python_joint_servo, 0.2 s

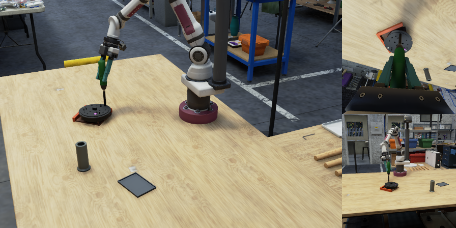R joints 38 20 112 23 48 -100, 379 -175 938, 39 18 -90, -42 91 0, 30. Camera 764 1471 1605, -35 -82 -45, -92 40 -1
arm.servo_j([0.657, 0.351, 1.949, 0.396, 0.845, -1.754])
arm.gripper.move(0.030)

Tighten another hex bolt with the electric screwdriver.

arm.servo_j([0.654, 0.365, 1.962, 0.422, 0.815, -1.767])
arm.gripper.move(0.000)
